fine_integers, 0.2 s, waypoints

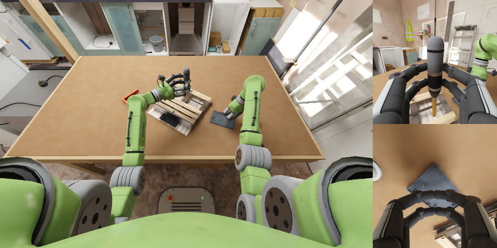R 541 -254 808, 5 14 -99, -48 87 10, 0, tips 18 -6 129, 18 5 129, -18 7 130, -18 -7 130. L 617 1 1001, 57 -82 0, -82 -57 0, 23, tips 18 20 145, 18 -20 145, -18 -19 146, -18 20 146. Base. Head 0 58. Camera 103 0 1431, 53 0 -85, 0 -100 0
54133,-25390,80751,-7528,29605,1850,0,1842,-642,12908,1842,453,12894,-1842,671,13001,-1842,-658,13005,61726,137,100096,16397,-8605,16420,2333,1834,1979,14522,1842,-1954,14547,-1842,-1922,14555,-1842,2008,14572,0,0,0,-3,10106

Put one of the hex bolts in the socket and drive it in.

54458,-24555,82658,-8309,27293,4111,0,1842,-59,12534,1842,-409,12387,-1842,-400,12367,-1842,409,12371,61220,-1581,101230,16409,-8598,16416,869,1837,-1086,12855,1742,2246,12147,-1942,2377,11857,-1942,-2392,11772,-5,4,1,2,10108
